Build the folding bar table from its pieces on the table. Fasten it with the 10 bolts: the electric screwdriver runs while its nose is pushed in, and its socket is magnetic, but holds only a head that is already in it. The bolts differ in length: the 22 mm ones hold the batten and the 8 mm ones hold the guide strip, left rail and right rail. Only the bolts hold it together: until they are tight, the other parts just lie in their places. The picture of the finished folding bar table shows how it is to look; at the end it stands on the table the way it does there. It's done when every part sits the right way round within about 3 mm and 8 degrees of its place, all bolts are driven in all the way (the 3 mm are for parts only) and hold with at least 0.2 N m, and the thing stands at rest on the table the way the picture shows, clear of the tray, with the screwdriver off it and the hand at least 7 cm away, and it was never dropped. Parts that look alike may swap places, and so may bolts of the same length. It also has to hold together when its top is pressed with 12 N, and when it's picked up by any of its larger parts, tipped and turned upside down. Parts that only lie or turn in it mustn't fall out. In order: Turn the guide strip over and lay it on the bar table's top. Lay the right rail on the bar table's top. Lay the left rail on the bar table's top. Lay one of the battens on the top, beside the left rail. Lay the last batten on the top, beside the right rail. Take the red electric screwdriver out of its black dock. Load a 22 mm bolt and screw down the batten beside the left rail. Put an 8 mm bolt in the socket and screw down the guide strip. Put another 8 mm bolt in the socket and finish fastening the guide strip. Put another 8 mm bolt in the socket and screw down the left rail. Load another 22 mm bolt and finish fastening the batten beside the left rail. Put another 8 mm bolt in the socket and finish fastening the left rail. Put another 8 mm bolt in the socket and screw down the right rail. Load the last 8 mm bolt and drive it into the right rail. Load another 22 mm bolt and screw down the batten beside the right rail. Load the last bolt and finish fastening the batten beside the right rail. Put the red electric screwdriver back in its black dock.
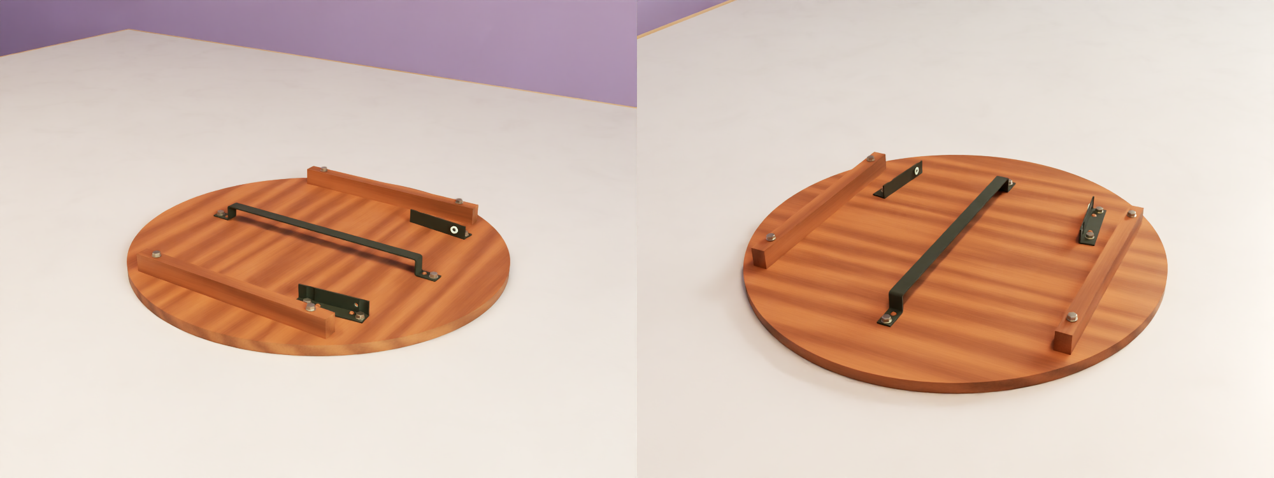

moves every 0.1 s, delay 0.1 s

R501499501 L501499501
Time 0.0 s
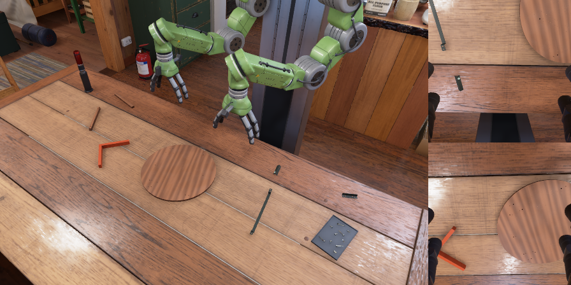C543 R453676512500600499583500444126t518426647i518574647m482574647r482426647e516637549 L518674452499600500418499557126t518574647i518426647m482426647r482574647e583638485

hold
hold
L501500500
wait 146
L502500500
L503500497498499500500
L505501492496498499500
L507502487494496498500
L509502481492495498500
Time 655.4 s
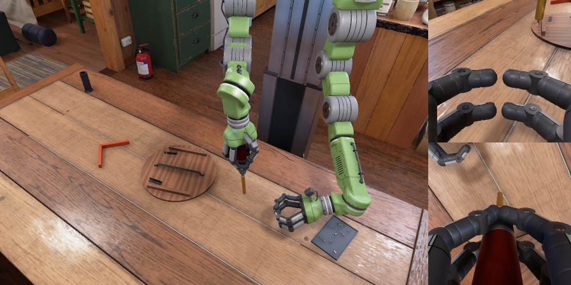C543 R519672410511599496411508455000t519494646i518506645m482509646r482489646e519627486 L550715391405532502505507600004t518510631i518490631m482490630r482510631e606658458

R456509534502505502500 L527500489498503482500
R456509534502506502500 L528500489497503482500
R456509534502506501500 L527501489497503482500
R456509534502506501500e488511519 L527501490498503482500
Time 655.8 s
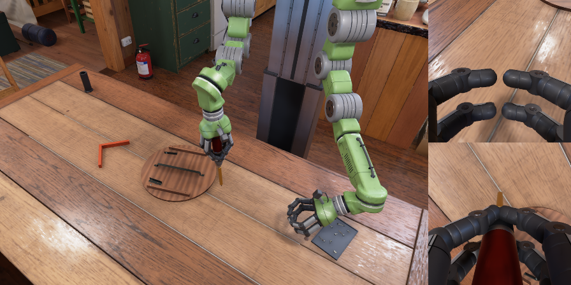C543 R499676425508600497407506464000t519494646i518506645m482509646r482489646e513633499 L564717385418557505512509599005t518510631i518489631m482490630r482510631e608654455

R456509534502506502500 L527500489498503482500e501489491
R456510534502505502500 L526500489497502482500
R456508534501505502500 L526500489497503482500
R456510534501506501500 L526502490498503482500
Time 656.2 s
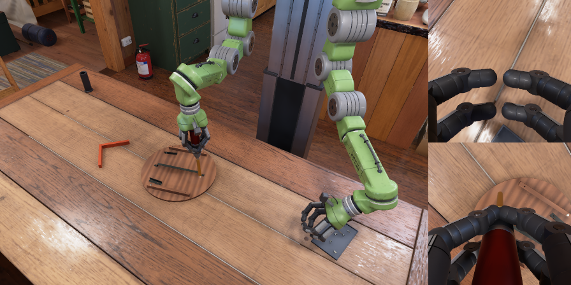C543 R483680437506600498405505470000t519494646i518506645m482509646r482489646e509636505 L574718381432573505517508598005t518510631i518489631m482490630r482510631e608651453

R456509534501506502500e488510512 L526500489498503482500
R457508534502506502500 L525501489497502482500e498496492
R457509534502505502500 L526501489497502482500
R457508533501505502500 L526501489497503482500
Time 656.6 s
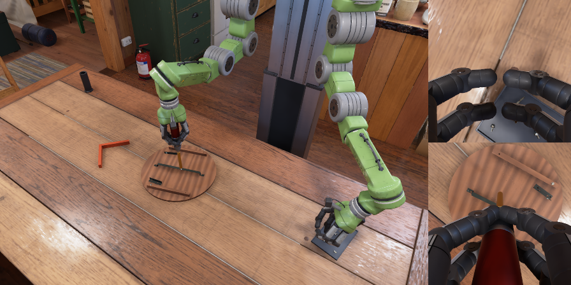C543 R462685452504600499402504479000t519494646i518506645m482509646r482489646e503640513 L587719375456590505523506597005t518510631i518489631m482490630r482510631e608648449

R457510533501506502500 L526503490498503482500
R458509532501506502500e484510505 L526501489497503482500
R463510528501505502500 L526502490497502482500e496500493
R470511524501504501500 L524502491498502483500
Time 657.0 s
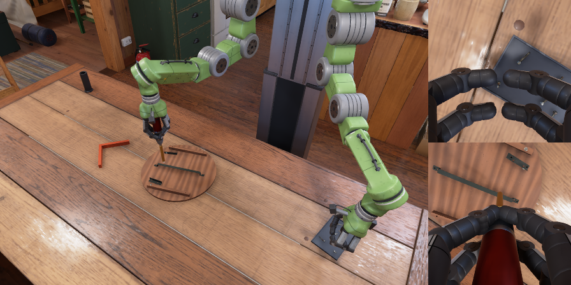C543 R445690464502600500401502487000t519494646i518506645m482509646r482489646e497644516 L598721371480598503528503596005t518510631i518489631m482490630r482510631e607649446

R478508518501503501500 L521500492498502486500
R486508512 L517501494498502489500
R493505507 L512501496499501492500
R498503503500500501500 L507500498499501495500
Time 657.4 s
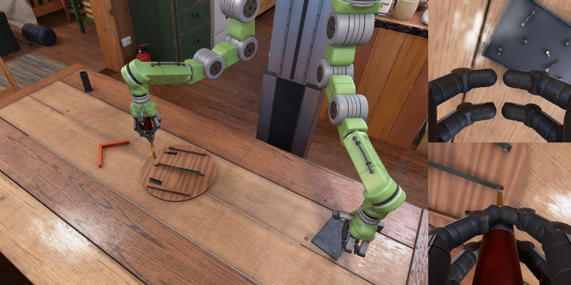C543 R438693469502600501401502490000t519494646i518506645m482509646r482489646e495646517 L606721368496600502531500595005t518510631i518489631m482490630r482510631e606648444

R500501501 L503500499499500497500
R501500501500500501500
L500499501500500500500
hold
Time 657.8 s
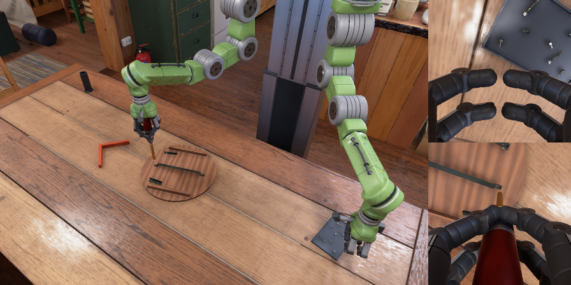C543 R438694470501600501401501490000t519494646i518506645m482509646r482489646e495646517 L606721367499600501531500595005t518510631i518489631m482490630r482510631e606648444

hold
hold
hold
hold
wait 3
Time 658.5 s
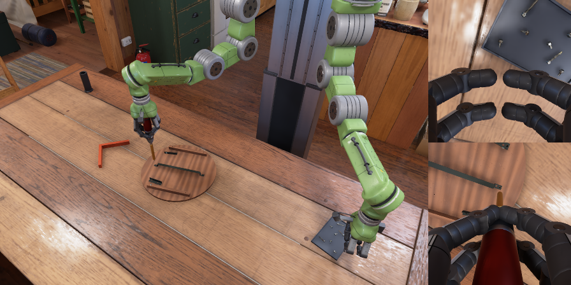C543 R438694470501600501401501490000t519494646i518506645m482509646r482489646e495647517 L606721367498600501531500595005t518510631i518489631m482490630r482510631e606648444

hold
hold
hold
hold
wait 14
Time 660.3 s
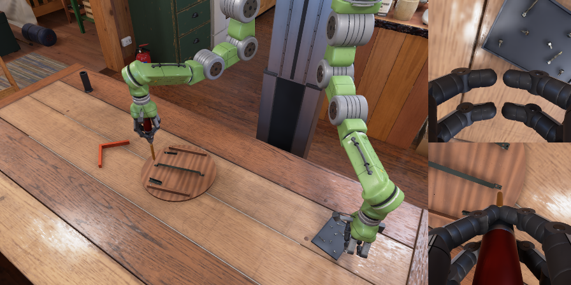C543 R438694470501600501401501490000t519494646i518506645m482509646r482489646e495647517 L606721367498600501531500595005t518510631i518489631m482490630r482510631e606648444

hold
R500501500
R501503498
R501506497
R501507497
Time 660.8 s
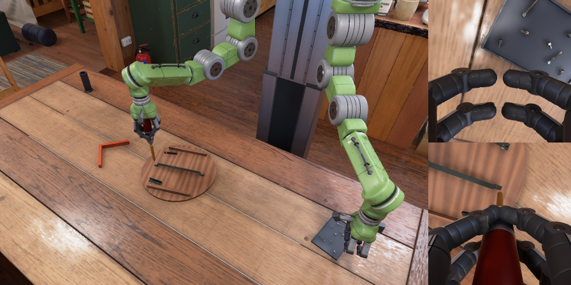C543 R438695469501600501401501490000t519494646i518506645m482509646r482489646e495647517 L606721367498600501531500595005t518510631i518489631m482490630r482510631e606648444

R502507498
R502505499
R501503500
hold
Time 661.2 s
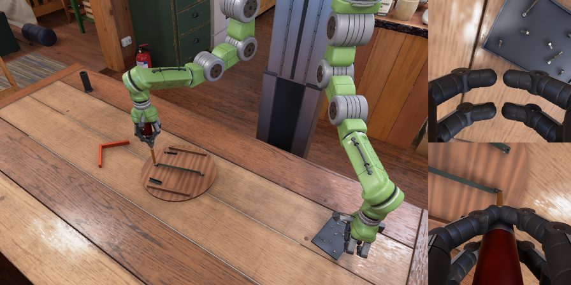C543 R438699468501600501401501490000t519494646i518506645m482509646r482489646e495649516 L606721367498600501531500595005t518510631i518489631m482490630r482510631e606648444

R500500501
hold
hold
hold
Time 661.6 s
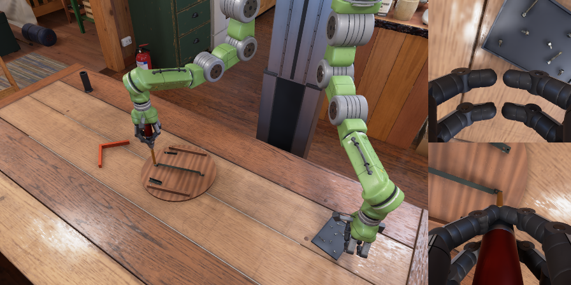C543 R438699468501600501401501490000t519494646i518506645m482509646r482489646e495649516 L606721367498600501531500595005t518510631i518489631m482490630r482510631e606648444

hold
R501498501
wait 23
R500500501
R501502501
hold
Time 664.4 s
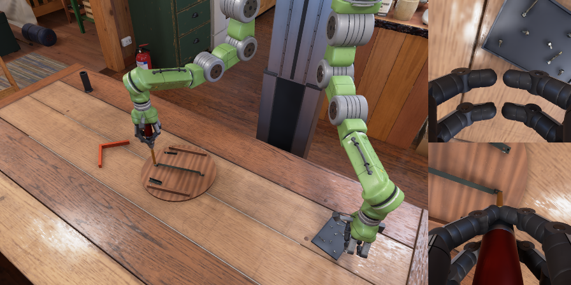C543 R438700468501600501401501490000t519494646i518506645m482509646r482489646e495649516 L606721367498600501531500595005t518510631i518489631m482490630r482510631e606648444

hold
hold
hold
hold
R500499501
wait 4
R500499501
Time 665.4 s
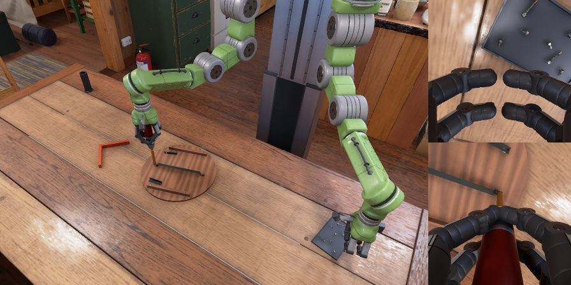C543 R438700468501600501401501490000t519494646i518506645m482509646r482489646e495649516 L606721367498600501531500595005t518510631i518489631m482490630r482510631e606648444

R500500501
R500501501
hold
R501502501
hold
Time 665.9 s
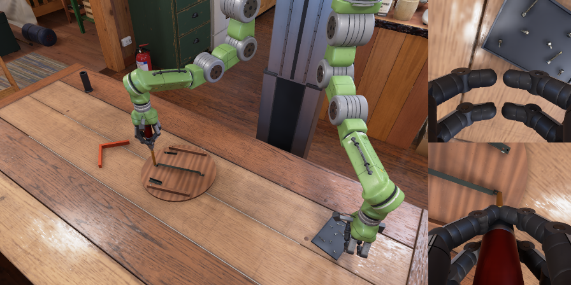C543 R438701468501600501401501490000t519494646i518506645m482509646r482489646e495649516 L606721367498600501531500595005t518510631i518489631m482490630r482510631e606648444

R501503501
R501504502
hold
hold
R500503501500500500500
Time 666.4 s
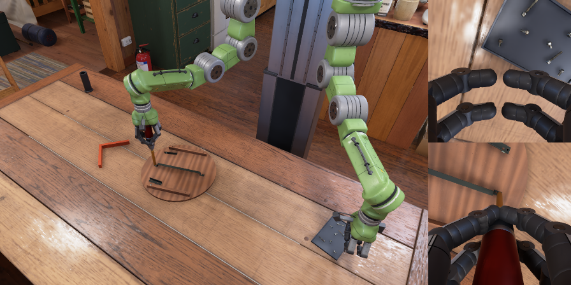C543 R438701468501600501401501490000t519494646i518506645m482509646r482489646e495650516 L606721367498600501531500595005t518510631i518489631m482490630r482510631e606648444

hold
R501503501
hold
hold
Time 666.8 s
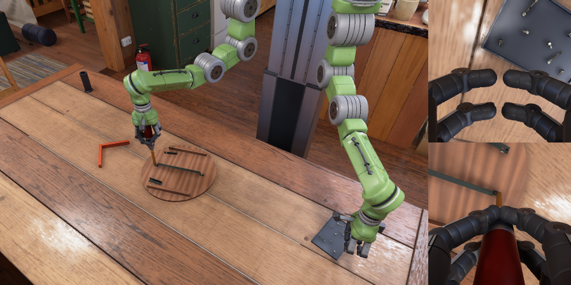C543 R438701468500600501401500490000t519494646i518506645m482509646r482489646e495650516 L606721367498600501531500595005t518510631i518489631m482490630r482510631e606648444

hold
R501503501
hold
hold
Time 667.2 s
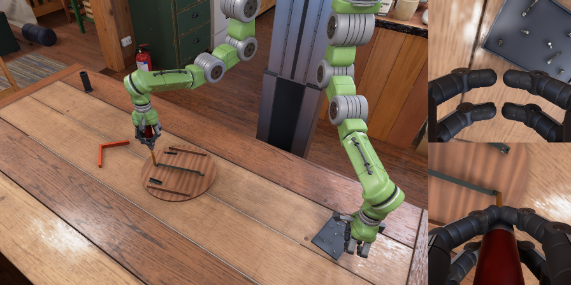C543 R438701468500600501401500490000t519494646i518506645m482509646r482489646e495650516 L606721367498600501531500595005t518510631i518489631m482490630r482510631e606648444

hold
hold
hold
hold
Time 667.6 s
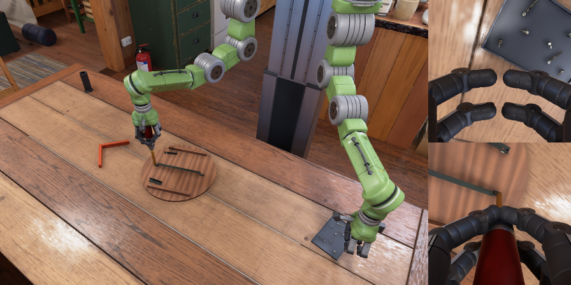C543 R438701467500600501401500490000t519494646i518506645m482509646r482490646e495650516 L606721367498600501531500595005t518510631i518489631m482490630r482510631e606648444

hold
R500503501
hold
R501503502
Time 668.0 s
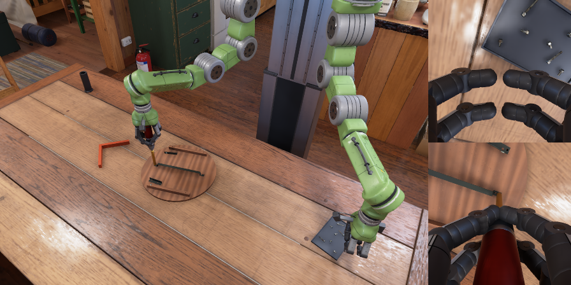C543 R438701467500600501401500490000t519494646i518506645m482509646r482490646e495650516 L606721367498600501531500595005t518510631i518489631m482490630r482510631e606648444

R501503502499500500500
hold
R501503501
hold
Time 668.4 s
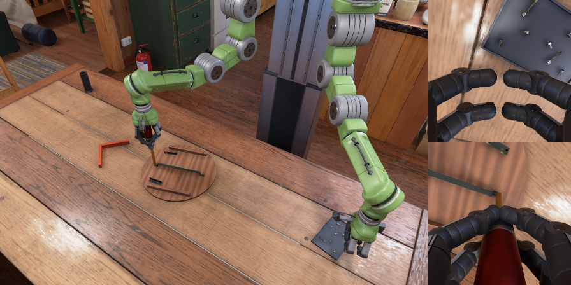C543 R438701468500600500401500490000t519494646i518506645m482509646r482490646e495650516 L606721367498600501531500595005t518510631i518489631m482490630r482510631e606648444

R501503501
hold
R501504501500500500500
hold
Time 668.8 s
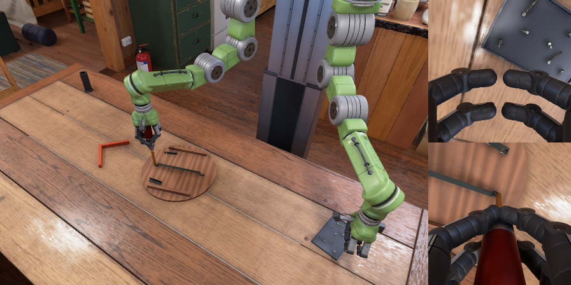C543 R438702467500600500401500490000t519494646i518506645m482509646r482490646e495650516 L606721367498600501531500595005t518510631i518489631m482490630r482510631e606648444

hold
R501503502
hold
hold
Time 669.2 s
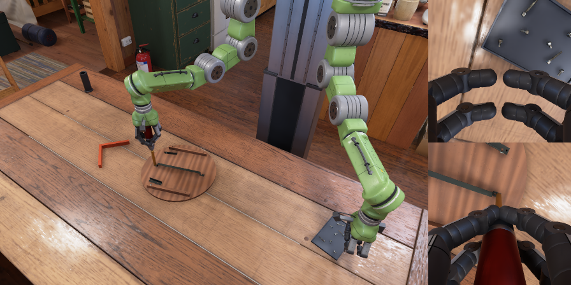C543 R438702467500600500401500490000t519494646i518506645m482509646r482490646e495650516 L606721367498600501531500595005t518510631i518489631m482490630r482510631e606648444

hold
R501504502
hold
hold
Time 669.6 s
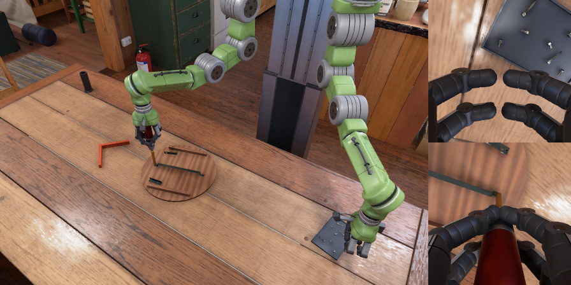C543 R438702468500600500401500490000t519494646i518506645m482509646r482490646e495651516 L606721367498600501531500595005t518510631i518489631m482490630r482510631e606648444

hold
hold
hold
hold
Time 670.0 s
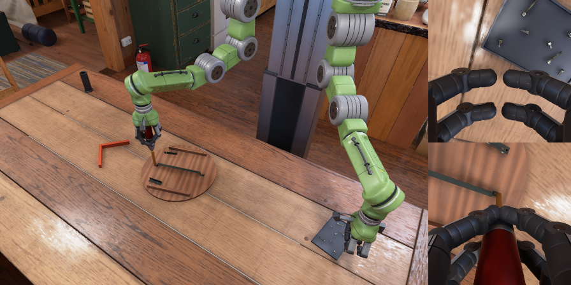C543 R438702468500600500401500490000t519494646i518506645m482509646r482490646e496651517 L606721367498600501531500595005t518510631i518489631m482490630r482510631e606648444

Rt499510495
hold
hold
hold
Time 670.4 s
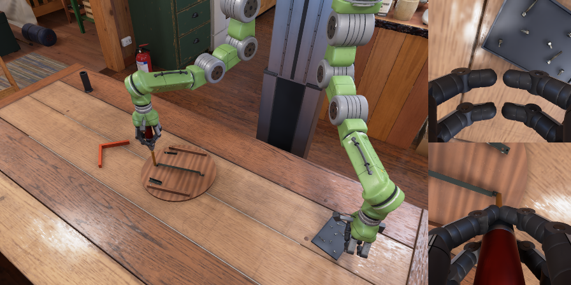C543 R438702468500600500401500490000t519494646i518506645m482509646r482490646e496651517 L606721367498600501531500595005t518510631i518489631m482490630r482510631e606648444

hold
hold
R501502501
R501501501
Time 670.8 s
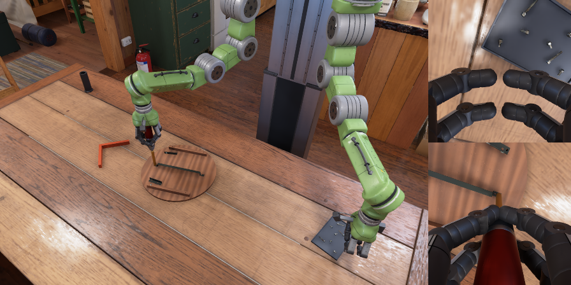C543 R438702468500600500401500490000t519494646i518506645m482509646r482490646e496651517 L606721367498600501531500595005t518510631i518489631m482490630r482510631e606648444

R503500500501500501500
R506499498503500504500
R510499495505500507500
R514500492507500510500
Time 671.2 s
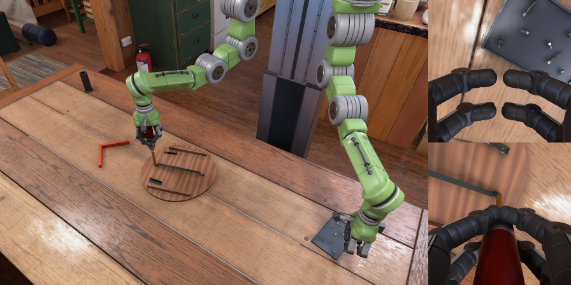C543 R439702467496600503401496490000t519494646i518506645m482509646r482490646e498651516 L606721367498600501531500595005t518510631i518489631m482490630r482510631e606648444

R516501490508500511500
R517502489508500512500
R516503490508500511500
R514504491507500510500
